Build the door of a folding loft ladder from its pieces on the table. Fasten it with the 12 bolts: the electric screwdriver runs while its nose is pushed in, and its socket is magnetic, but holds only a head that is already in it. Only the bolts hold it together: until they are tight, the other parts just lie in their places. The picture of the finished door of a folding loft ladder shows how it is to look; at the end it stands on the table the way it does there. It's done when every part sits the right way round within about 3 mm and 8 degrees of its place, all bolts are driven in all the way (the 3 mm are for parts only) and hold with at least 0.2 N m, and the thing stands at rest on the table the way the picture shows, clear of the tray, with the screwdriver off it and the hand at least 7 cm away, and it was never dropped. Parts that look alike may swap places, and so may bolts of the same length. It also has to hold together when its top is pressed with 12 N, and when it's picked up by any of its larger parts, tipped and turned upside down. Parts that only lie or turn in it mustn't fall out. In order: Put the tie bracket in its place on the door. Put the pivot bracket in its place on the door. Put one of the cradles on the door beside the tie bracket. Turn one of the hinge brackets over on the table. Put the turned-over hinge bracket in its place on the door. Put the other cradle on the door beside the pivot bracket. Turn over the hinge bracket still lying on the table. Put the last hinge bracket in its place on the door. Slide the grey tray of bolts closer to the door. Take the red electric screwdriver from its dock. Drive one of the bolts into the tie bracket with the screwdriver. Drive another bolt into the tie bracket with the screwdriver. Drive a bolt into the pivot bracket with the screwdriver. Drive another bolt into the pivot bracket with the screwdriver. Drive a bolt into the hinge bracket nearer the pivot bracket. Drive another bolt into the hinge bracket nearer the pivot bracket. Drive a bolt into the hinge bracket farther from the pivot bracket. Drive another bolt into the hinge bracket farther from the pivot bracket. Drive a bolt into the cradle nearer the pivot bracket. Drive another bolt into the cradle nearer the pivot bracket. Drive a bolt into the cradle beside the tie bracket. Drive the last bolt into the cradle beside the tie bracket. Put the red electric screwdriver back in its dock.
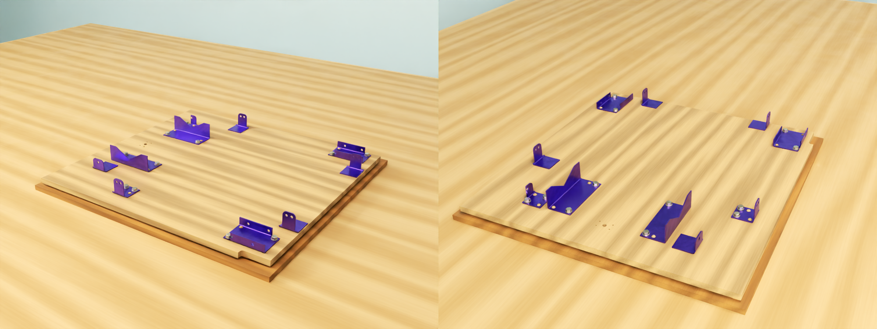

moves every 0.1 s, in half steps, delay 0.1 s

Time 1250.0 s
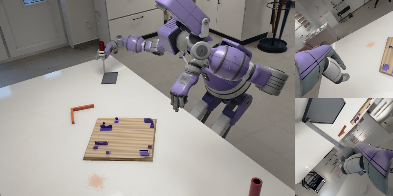C533 R397712704403500476523514404000t535564602i520541564m505540564r490538558e504705710 L519669486500600500567500574005t515468624i515438625m507456574r490459566e605650494

R500504500
R501496498
R501490496
R504490493r500501498
